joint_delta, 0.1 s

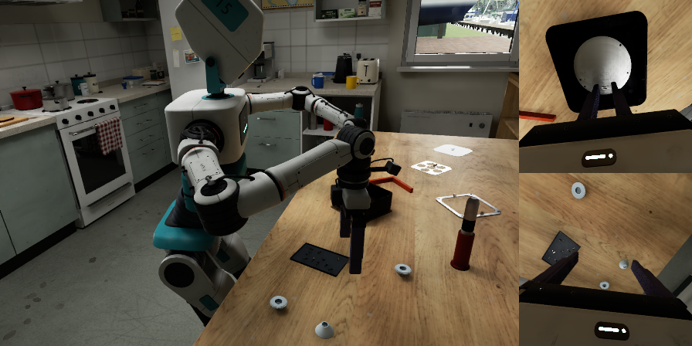R joints 79 72 -67 105 -90 103 32, 420 -392 162, 1 0 -100, 0 -100 0, 128. L joints 91 26 -102 83 92 -78 2, 519 125 45, 1 -1 -100, -81 -58 0, 28. Torso joints 299. Base. Camera 283 -1089 650, -8 92 -39, 100 7 -5

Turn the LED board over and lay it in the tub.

R497505500502499497502476 L500500500499501499500499 B500500500
